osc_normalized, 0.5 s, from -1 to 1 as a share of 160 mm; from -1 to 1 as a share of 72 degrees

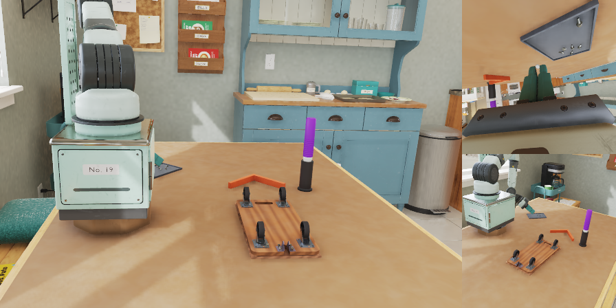R 102 339 58, 69 35 -63, -45 89 1, 6. Camera 144 -1026 453, 14 95 -26, 99 -14 4

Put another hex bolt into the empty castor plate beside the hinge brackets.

[0.501, -0.364, 0.317, -0.003, 0.122, -0.248, 1.00]
